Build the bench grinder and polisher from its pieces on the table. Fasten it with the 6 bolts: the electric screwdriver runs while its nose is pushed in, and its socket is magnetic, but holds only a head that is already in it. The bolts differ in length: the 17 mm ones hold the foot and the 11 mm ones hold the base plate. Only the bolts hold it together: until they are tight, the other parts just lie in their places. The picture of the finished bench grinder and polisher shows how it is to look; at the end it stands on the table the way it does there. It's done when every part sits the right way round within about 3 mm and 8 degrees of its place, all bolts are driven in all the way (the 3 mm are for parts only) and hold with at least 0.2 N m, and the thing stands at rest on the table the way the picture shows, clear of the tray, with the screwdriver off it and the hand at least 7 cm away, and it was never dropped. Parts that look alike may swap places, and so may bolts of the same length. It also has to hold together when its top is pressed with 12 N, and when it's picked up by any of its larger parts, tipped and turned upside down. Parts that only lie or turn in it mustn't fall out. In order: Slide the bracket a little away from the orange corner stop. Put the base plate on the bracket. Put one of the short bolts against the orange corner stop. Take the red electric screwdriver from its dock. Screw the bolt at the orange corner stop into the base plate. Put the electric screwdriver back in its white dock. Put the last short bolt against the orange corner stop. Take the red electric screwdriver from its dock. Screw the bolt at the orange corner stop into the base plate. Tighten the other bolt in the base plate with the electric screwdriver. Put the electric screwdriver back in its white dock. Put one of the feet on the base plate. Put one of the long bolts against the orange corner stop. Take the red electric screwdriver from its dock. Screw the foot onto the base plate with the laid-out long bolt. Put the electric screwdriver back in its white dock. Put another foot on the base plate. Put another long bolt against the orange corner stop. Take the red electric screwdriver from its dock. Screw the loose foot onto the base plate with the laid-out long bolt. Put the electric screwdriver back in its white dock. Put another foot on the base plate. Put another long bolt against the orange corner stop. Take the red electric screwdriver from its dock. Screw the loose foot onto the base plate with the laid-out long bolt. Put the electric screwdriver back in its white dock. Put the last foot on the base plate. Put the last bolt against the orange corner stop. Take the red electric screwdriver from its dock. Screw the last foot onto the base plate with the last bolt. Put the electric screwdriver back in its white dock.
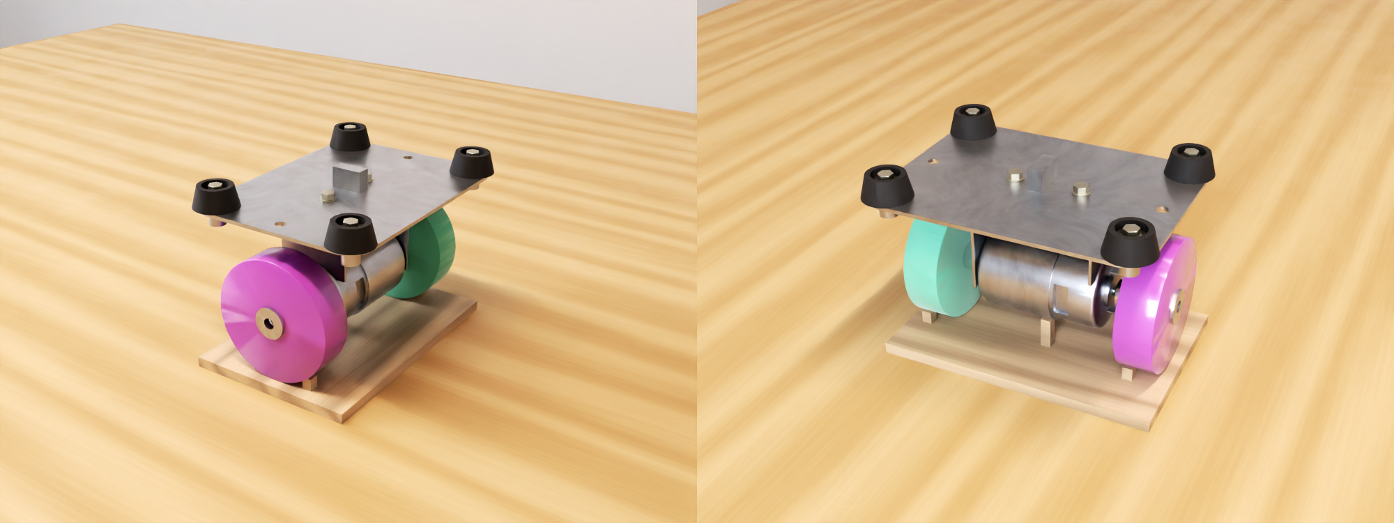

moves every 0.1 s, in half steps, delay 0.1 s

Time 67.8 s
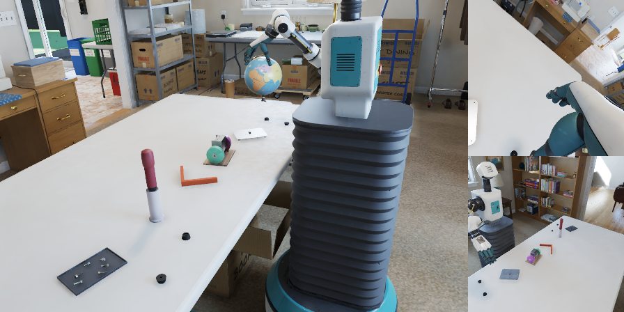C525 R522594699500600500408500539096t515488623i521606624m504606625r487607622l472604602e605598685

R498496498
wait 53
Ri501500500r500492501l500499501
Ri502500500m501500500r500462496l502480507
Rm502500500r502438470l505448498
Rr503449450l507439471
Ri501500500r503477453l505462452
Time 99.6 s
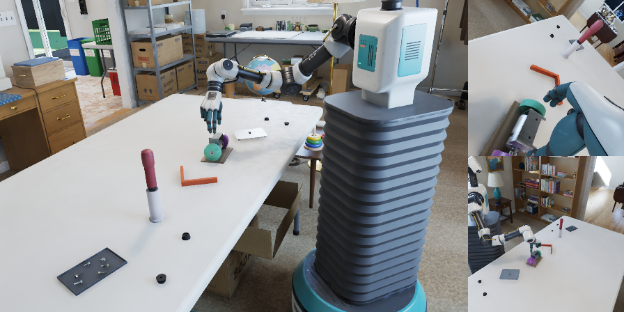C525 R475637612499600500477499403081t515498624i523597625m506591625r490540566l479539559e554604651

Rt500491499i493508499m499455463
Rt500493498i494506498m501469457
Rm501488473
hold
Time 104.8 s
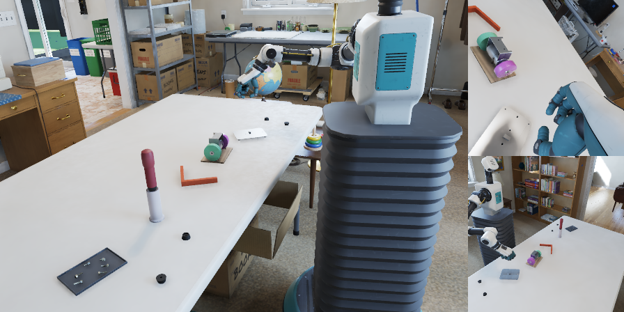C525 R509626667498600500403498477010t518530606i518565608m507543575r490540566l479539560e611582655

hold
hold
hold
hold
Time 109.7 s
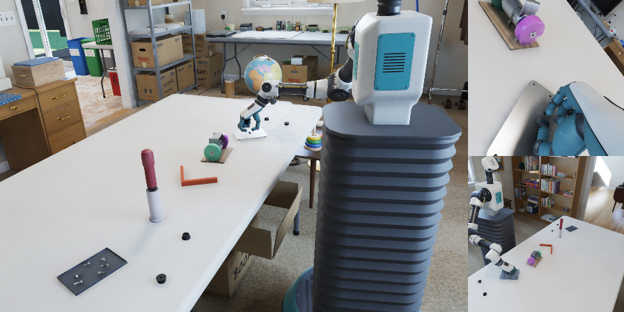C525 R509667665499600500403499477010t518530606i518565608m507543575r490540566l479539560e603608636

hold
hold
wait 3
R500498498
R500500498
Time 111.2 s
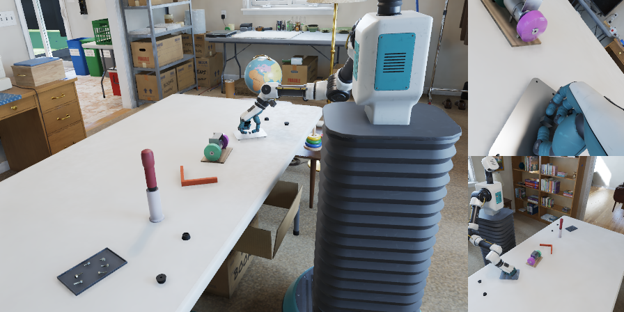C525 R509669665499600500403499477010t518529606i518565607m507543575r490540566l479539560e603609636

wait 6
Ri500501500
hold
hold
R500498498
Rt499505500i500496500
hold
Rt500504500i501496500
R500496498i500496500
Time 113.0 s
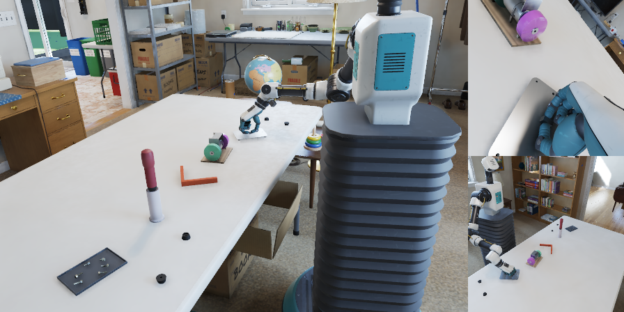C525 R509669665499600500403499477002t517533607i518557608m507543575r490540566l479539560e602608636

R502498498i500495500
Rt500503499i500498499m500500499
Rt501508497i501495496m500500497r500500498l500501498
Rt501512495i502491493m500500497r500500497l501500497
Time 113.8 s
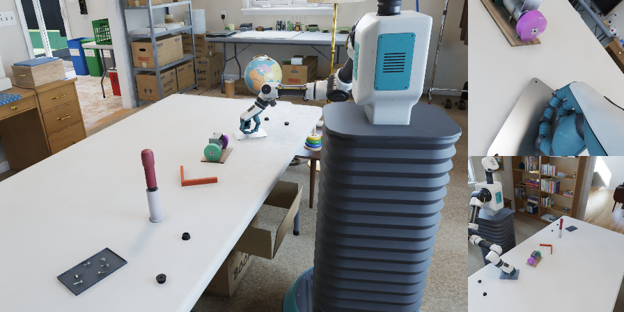C525 R509669666499600500403499477000t518536605i520554608m507544569r491540561l479539555e603608636

Rm500500497r500500497l500500498
Rm500500497l500500498
Rm500500497r500501497l500501498
Rm500500497
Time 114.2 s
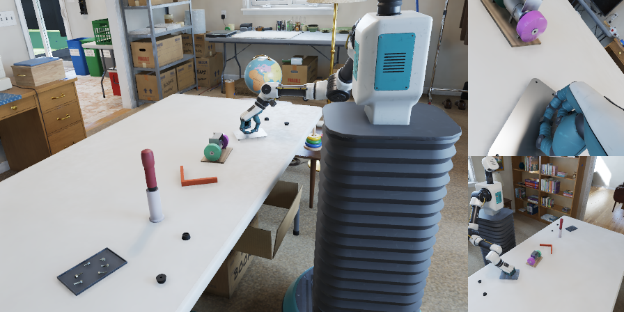C525 R509669665499600500403499477000t518536606i519554608m507544565r491540558l479540553e603608636

Rm500501498r499501499l500501499
Rr499501499l500501499
Rm500501499
Rr500502499l500501499
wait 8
R500496498
R500492498
R500486498
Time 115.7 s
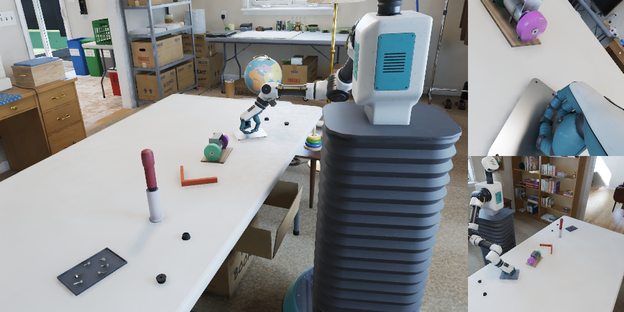C525 R509669665499600500403499477000t517536606i519554608m507545563r490543556l478542551e603608636

R500478498
R500470498
R498464498
R494458501500502498500
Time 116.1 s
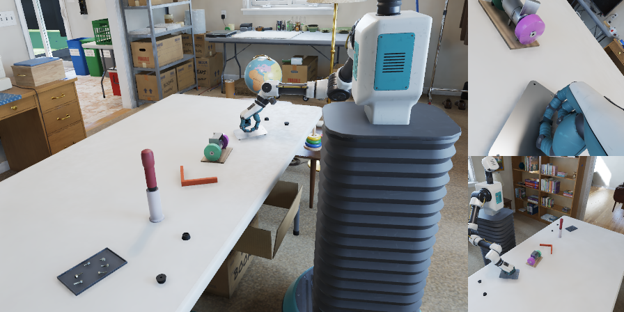C525 R509665665499600500403499477000t517536606i519554609m507545563r490543556l478542551e604607638

R487452502501506496500i503488491
R481444504501512494500t502510494
R476436507502520492500i503488491
R473432513502528488500
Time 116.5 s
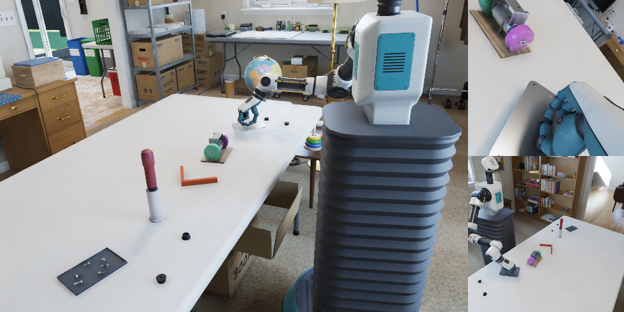C525 R506656667502600501401502484000t517536606i519554609m507545563r490543556l478542551e601605639

R471430512503534486500
R471430511504540489500
R474432507504544491500
R479440504502548490500
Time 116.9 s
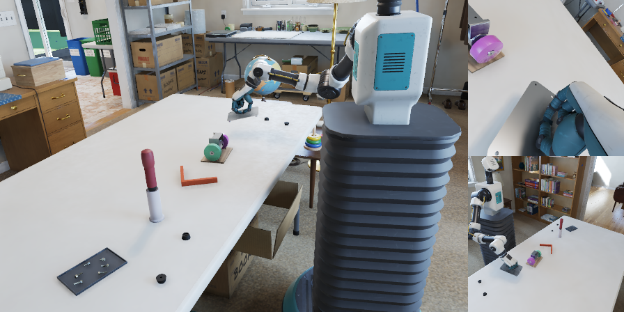C525 R501642670511599501401511510000t518536606i519554609m507545563r490543556l478542551e590605636

R482448500502552492500
R485458495501552494500
R486464489501550496500
R485470483500550498500
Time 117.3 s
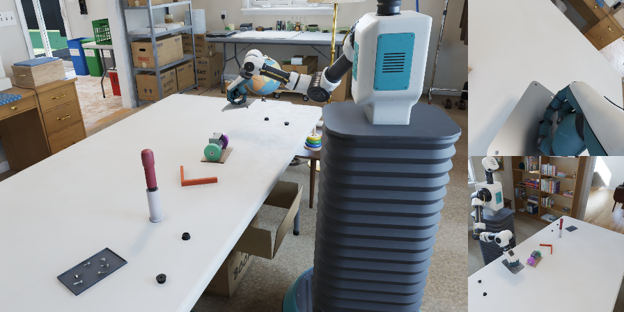C525 R497633670515599496412515545000t518536606i519554609m507545563r490543556l478542551e580607630

R486478477500552498500
R488486471502552498500
R489492465502550500500
R491498455502550500500t501510495
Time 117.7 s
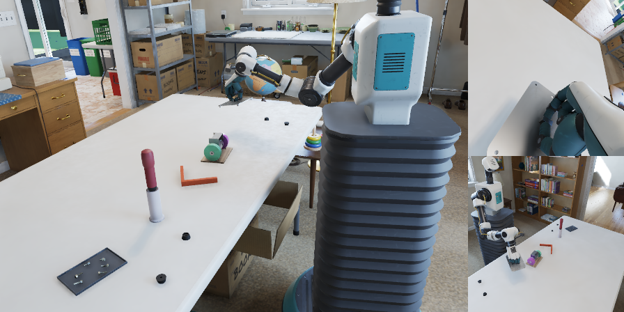C525 R494629665513599491435516574000t518536606i519554609m507545563r490543556l478542551e571609620

R490502449502550500500
R492506441502550500500
R491512433504548501500
R494516427506544501500
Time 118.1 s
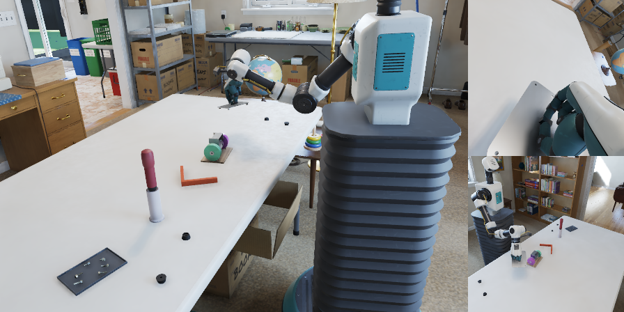C525 R491631654508599488466514593000t518536606i519554609m507545563r490543556l478542551e563612606

R496520422506542501500
R498520420506538501500
R500520420508534502500
R504518421508528500500
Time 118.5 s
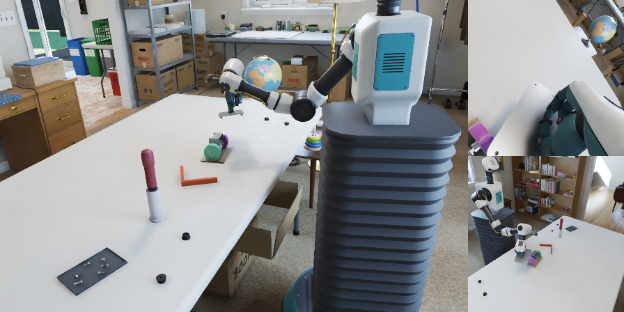C525 R490636638503599491495510599000t518536606i519554609m507545563r490543556l478542551e560614590

R504518419508526500500
R504516419508522502500
R506514420508520502500
R506510428508516502500
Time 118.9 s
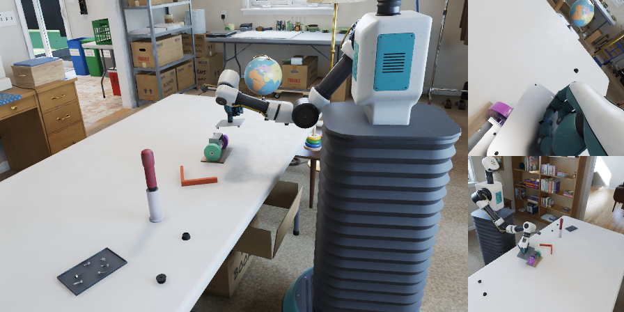C525 R490641621501600496513503599000t518536606i519554609m507545563r490543556l478542551e560615575

R505508438508512502500
R503504454506508501500
R501500474
R502496490500502500500
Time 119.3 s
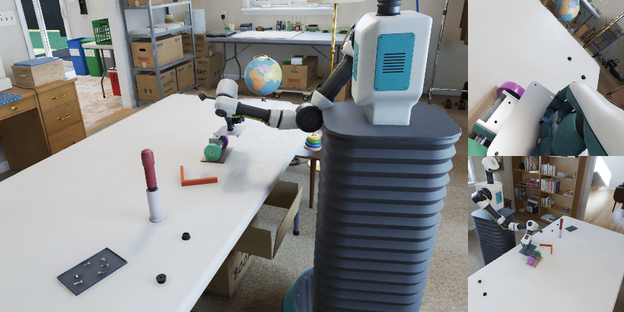C525 R491643610500600501521499598000t518536606i519554609m507545563r490543556l478542551e561615566

Ri503488490
hold
hold
hold
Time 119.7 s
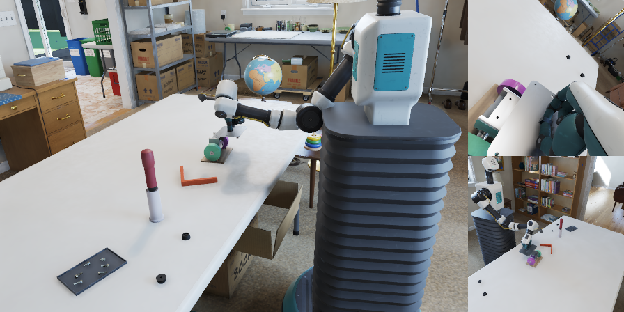C525 R491643610500600501522499598000t518536606i519554608m507545563r490543556l478542551e561615566

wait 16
Ri503487490
hold
hold
hold
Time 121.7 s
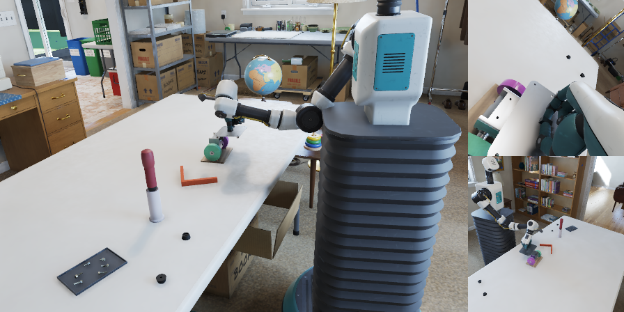C525 R491643610500600501522499598000t518536606i519554608m507545563r490543556l478542551e561615566

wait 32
Rt501510496
hold
hold
Rt501510495
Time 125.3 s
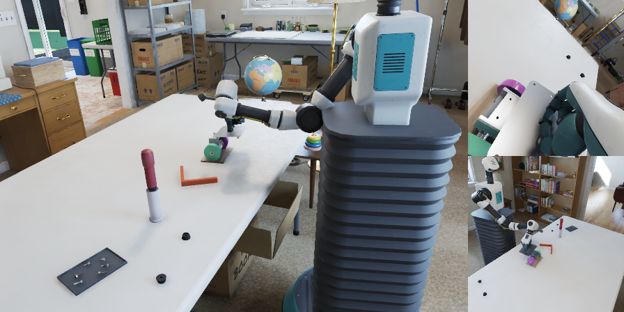C525 R491643610500600501522499598000t518535606i519553608m507545563r490543556l478542551e561615566

hold
hold
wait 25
R501496496
R496496497
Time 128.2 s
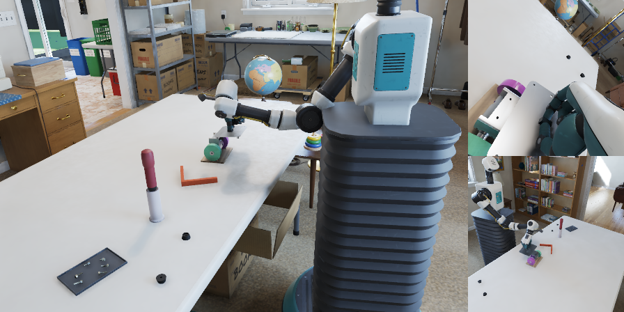C525 R491643610500600501522499598000t518535607i519553608m507545563r490543556l478542551e561615566

R488496500502500502500
R475498501504502503500
R463502503505502505500
R454504503505500505500
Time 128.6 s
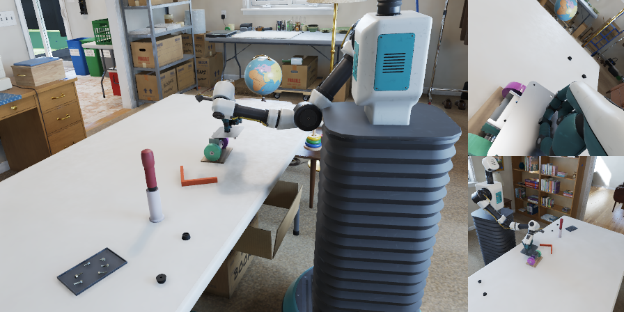C525 R486644610499600503523497597000t518535607i519553608m507545563r490543556l478542551e557612567

R452504505505500507500
R456506503505502507500
R467508501505502505500t502511494
R480506500
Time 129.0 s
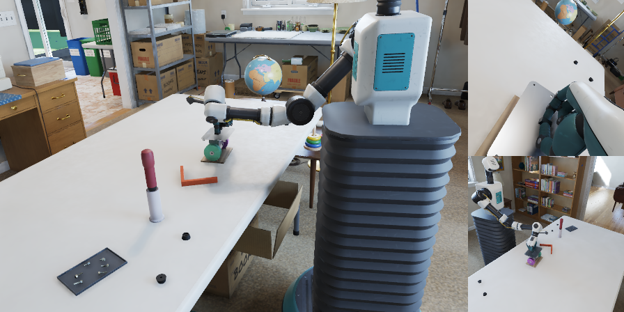C525 R476646612495600507524495597000t518535607i519553608m507545563r490543556l478542551e551607569

R492504498502500502500t501511494
R498502498i503488491
hold
Ri503488491
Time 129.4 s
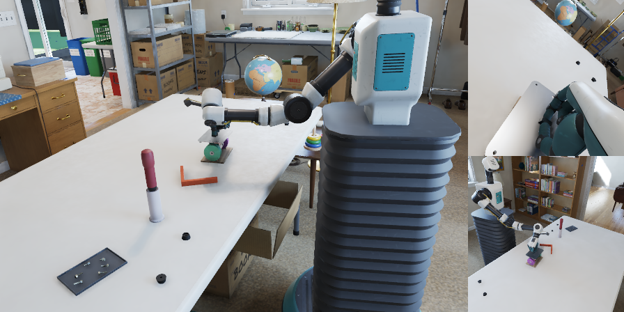C525 R475648612494600507524494597000t518535607i519553608m507545563r490543556l478542551e551607570

R502494498
hold
hold
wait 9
R502494498500498500500
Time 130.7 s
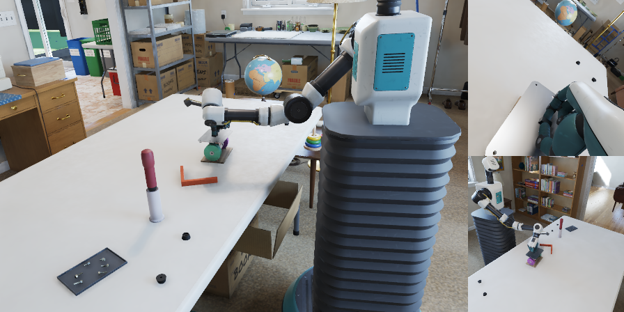C525 R475648612494600507524494597000t518535607i519553608m507545563r490543556l478542551e551607570

R502494498500496500500
R502494500502494500500
R502494500504492501500
R502496500502492502500
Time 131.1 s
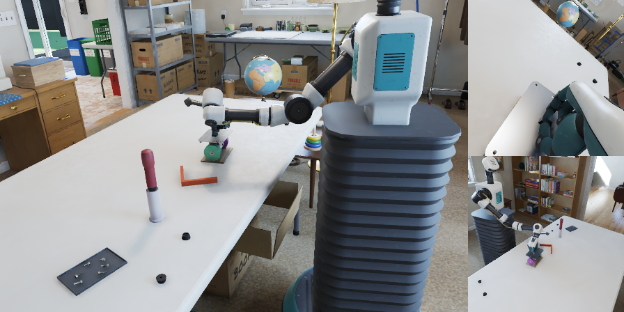C525 R475648612494600508520494598000t518535607i519553608m507545563r490543556l478542551e552608569

R502498498502492502500
hold
R500498498
R500500498
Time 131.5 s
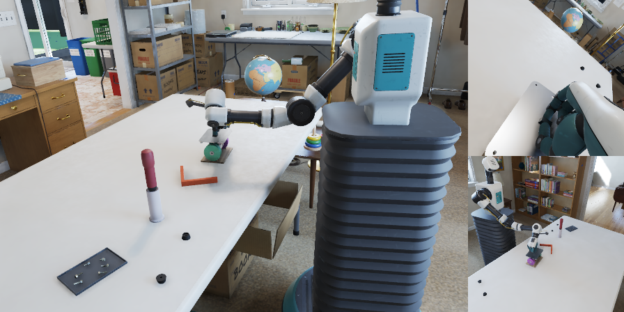C525 R475648612493599508516493598000t518535607i519553608m507545563r490543556l478542551e553609569

R502494498
hold
hold
hold
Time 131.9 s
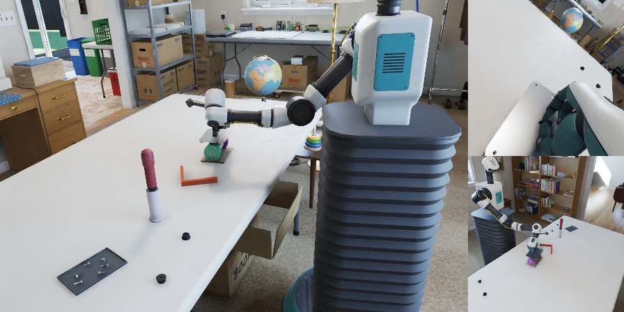C525 R475648612493599508516493598000t518535607i519553608m507545563r490543556l478542551e553609569

hold
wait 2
Rt500510494i502490492
R500496498t500507496i502492494
Rt500506497i501493495
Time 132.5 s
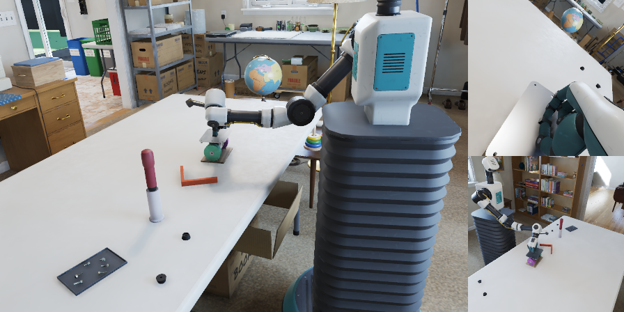C525 R475648612493599508516493598000t518535606i521553608m507545563r490543556l478542551e553609569

R500496498t500504497i500494496
Rt500504498i500495497
Rt500503498i500496497
hold
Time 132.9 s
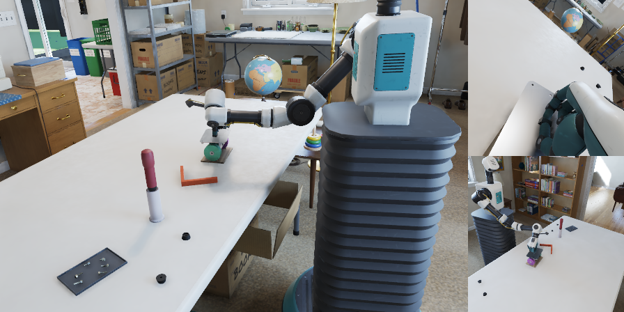C525 R475648612493599508516493598000t517535606i519553608m507545563r490543556l478542551e553609569

Rm500500501l500500501
Rt501502499i501497498r500500501
Rm500500502
Rr500499501l501499501
Rt500503499i500496498r500499501
Rm500499501
Rr500500501l500500501
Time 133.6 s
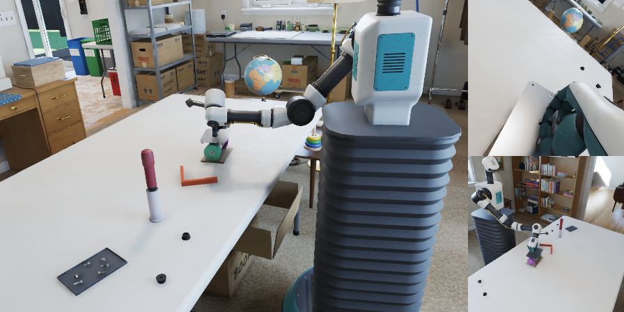C525 R475648612493599508516493598000t518535606i519553608m507544565r490542558l479541553e553609569

Ri501496498
hold
hold
Rm500500501
hold
hold
Rt500504498
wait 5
Ri500497498
hold
hold
R503498496500502500500
R503498496500508500500
R503496496500512500500
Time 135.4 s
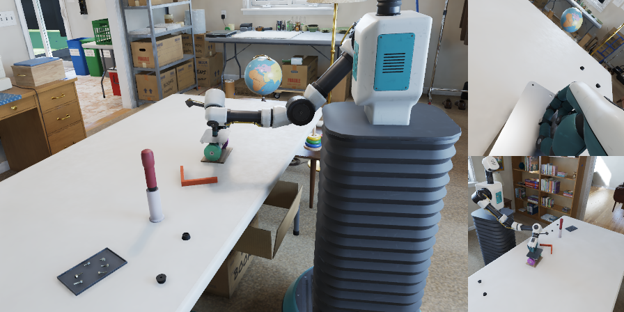C525 R475648612493599508519493598000t517535606i519553608m507544566r490542558l479541553e552608569

R503496496500514500500
R503498496500514500500
R502498498500510500500t501503499
hold
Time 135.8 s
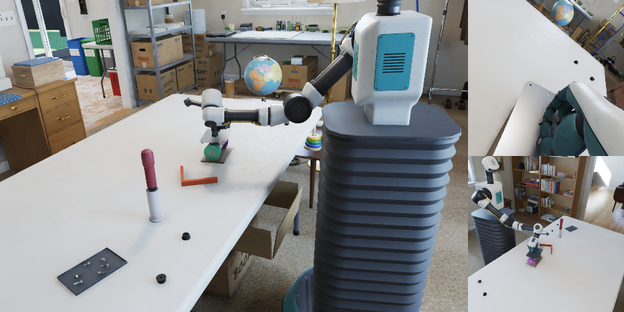C525 R475648612494599509528493596000t517535606i519553608m507544566r490542558l479541553e550606570

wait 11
Rt501504498
hold
hold
hold
Ri500497499
hold
hold
hold
hold
hold
hold
hold
R500498498500504500500
R500498498500508500500
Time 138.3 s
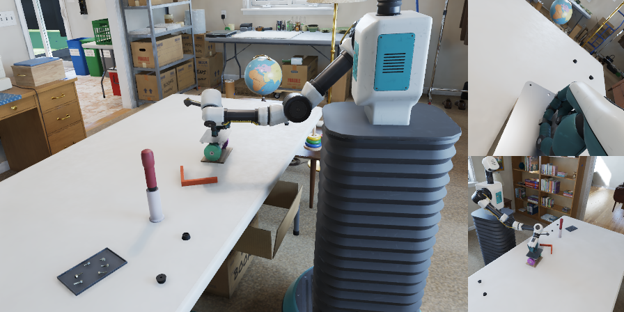C525 R475648612494599509528493596000t517535606i519553608m507544566r490542558l479541553e550606570

R500498498500508500500
R502496498500508500500
R502496498500508500500
hold
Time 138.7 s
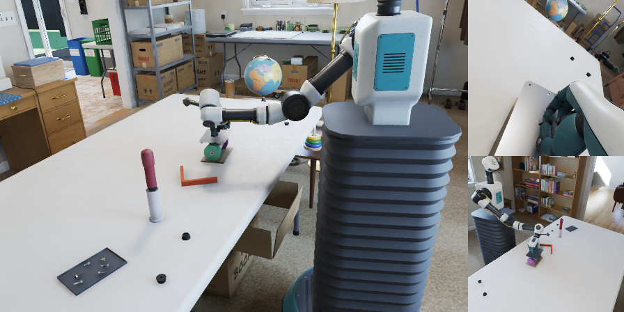C525 R475648612494599509534493594000t518535606i519553608m507544566r490542558l479541553e548604570

hold
hold
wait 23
R500498498500502500500
hold
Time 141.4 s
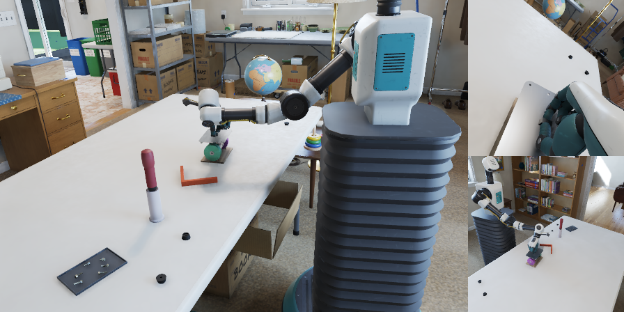C525 R475648612495599509535493593000t518535606i519553608m507544566r490542558l479541553e548604570

Rt500503499i501496498
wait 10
Ri500497498
hold
hold
R502496498t501503499
hold
hold
hold
hold
hold
hold
hold
hold
hold
R502498498t501502499i501498499
Rt500501500i500499500
Rt500498500i500502500
Rt500496502i499504500
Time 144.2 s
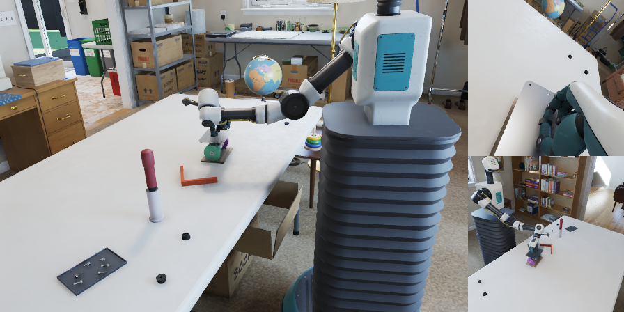C525 R475648612495599509535493593000t517535606i519553608m507544566r490542558l479541553e548604571

Rt500493500i499509500m500500501r500500501l500500501
Rt500497500i499509500m500500504r500499504l500499503
Rm500500506r500499505l500499504
Rr500499505l500499504
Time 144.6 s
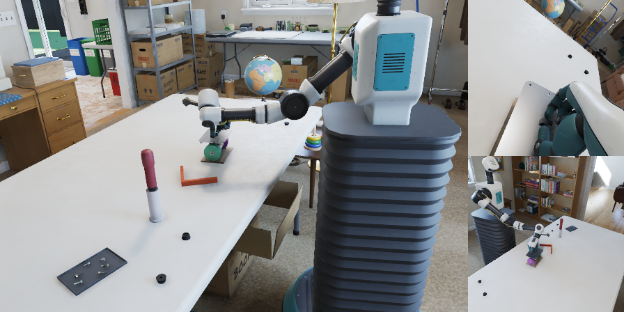C525 R475648612495599509536493593008t517530606i518562608m507544569r490541561l479540555e548604571

Rm500500503r500499504l500499503
Rm499500502
hold
Rm500500501l500500501
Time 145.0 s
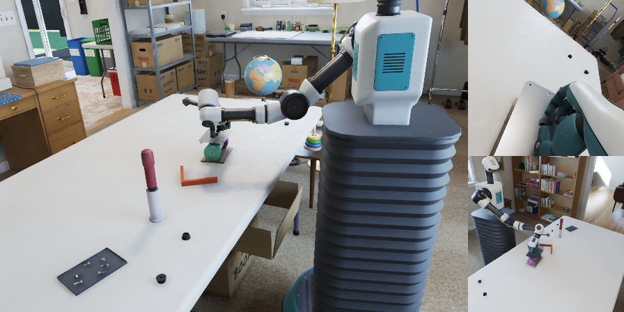C525 R475648612495599509536493593008t517531606i518564608m506544574r490540566l479539560e548604571

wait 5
R500492498
R500488498
R503478496
R507468493
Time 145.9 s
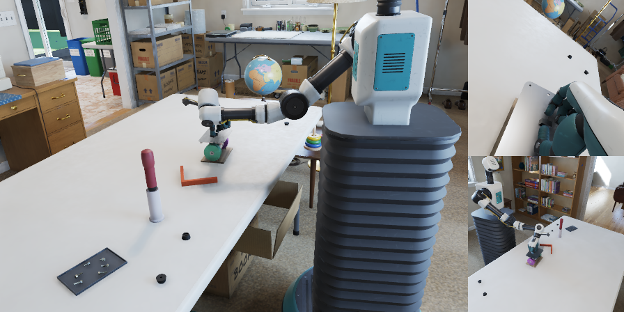C525 R475647612495599509535493593008t517531606i518564608m506544574r490540566l479539560e548604570

R512458492
R514452491
R514458491
R512468492
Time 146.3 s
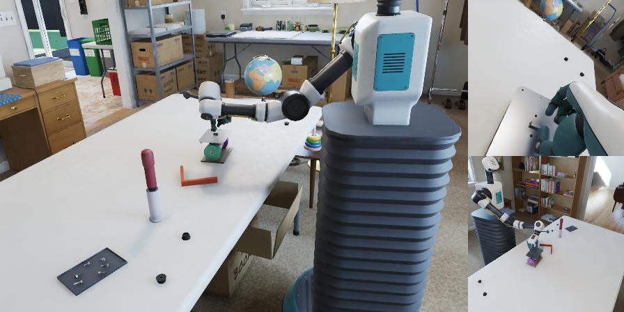C525 R477639611494599509536494593008t517531606i518564608m506544574r490540566l479539560e549605569

R507482495
hold
hold
hold
hold
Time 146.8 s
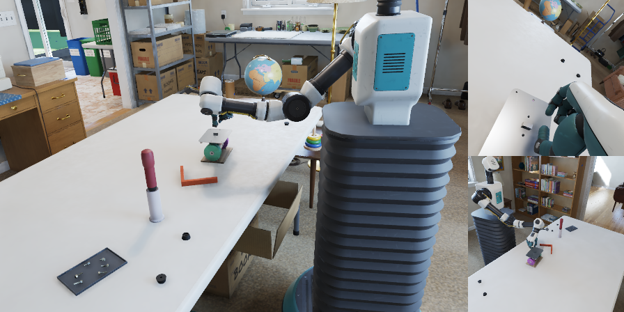C525 R478636610495599509536493593008t517531606i518564608m506544574r490540566l479539560e549605568

hold
hold
hold
hold
hold
hold
hold
hold
R503496496
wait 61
R500490500
R500486502500498500500t500502500i500499500
R500484508496494497500t500503499i500497499l500500499
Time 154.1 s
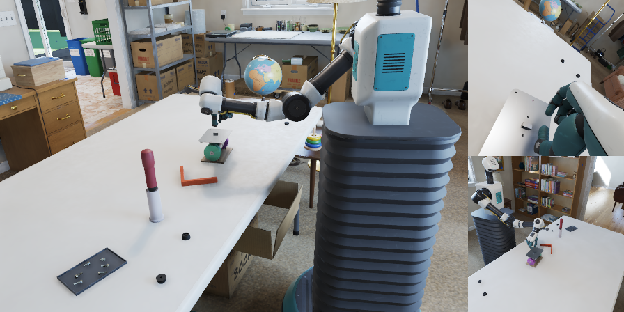C525 R478635611495599509535493593008t517531606i518564608m506544574r490540566l479539560e549604568

R503486517491490496500t501505498i501494497m500500497r500500497l500500497
R500490529483482494500t501507497i502492496l501500497
R500496539477476491500t501506497i501494497m500500497r500500497
R500502549473468491500m500500497r500500497l501501498
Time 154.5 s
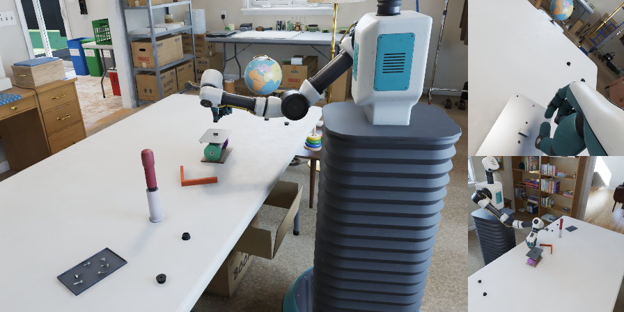C525 R478634616499600497523503597000t518538604i519556604m507544571r490540563l479539557e548604574

R502508551471462492500t499495503i498505503m500500502r500500502l500500502
R504508552471458494500i499506504m500499504r500500502l500500502
R505506548474456497500
R507504546476454499500m500500502r500500502l500500502
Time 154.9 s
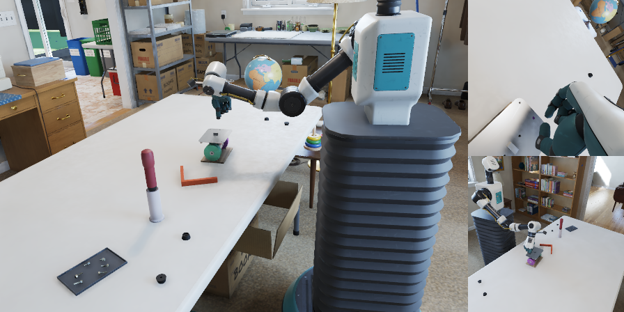C525 R478636626508597478495523597003t518534606i518560608m507543574r490540564l479539558e549605587

R509502545478452500500
R512500543479452502500
R512498541481452504500
R515496538483452505500
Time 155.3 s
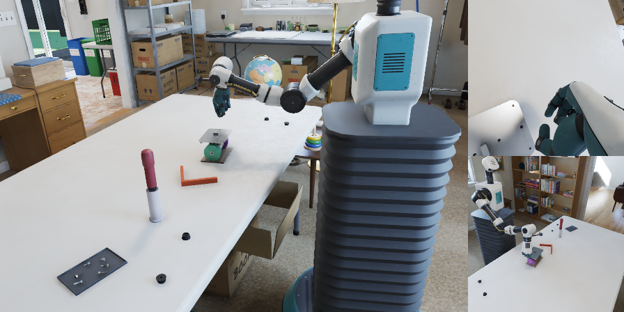C525 R481637636517593467462537585004t517533606i518561608m507543574r490540566l479539560e553606600

R515494538486452507500
R517494536488450510500
R520494535488450510500
R522492533490450510500
